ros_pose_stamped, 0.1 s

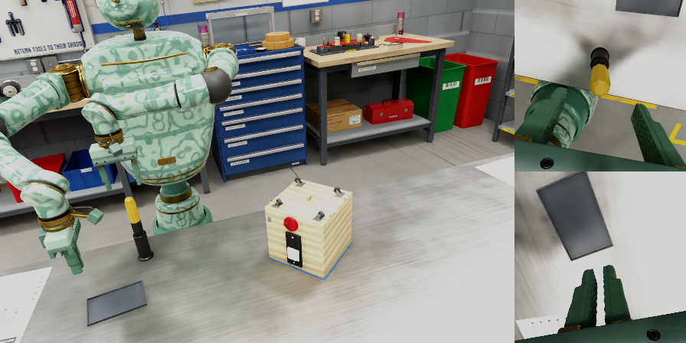R 549 -237 171, 0 0 -100, 100 1 0, 9. L 346 -119 264, -1 0 -100, 1 -100 0, 70. Base. Camera 1318 51 730, -87 19 -46, 26 96 -9
right_pose: {position: {x: 0.5487, y: -0.2367, z: 0.1713}, orientation: {x: 0.705, y: 0.709, z: 0.001, w: 0.000}}
right_gripper: {position: 0.0089}
left_pose: {position: {x: 0.3462, y: -0.1185, z: 0.2636}, orientation: {x: -1.000, y: -0.003, z: 0.006, w: 0.001}}
left_gripper: {position: 0.0697}
base: {forward: 0.0000, left: 0.0000, turn_left: 0.000}

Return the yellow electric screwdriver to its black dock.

finished: true
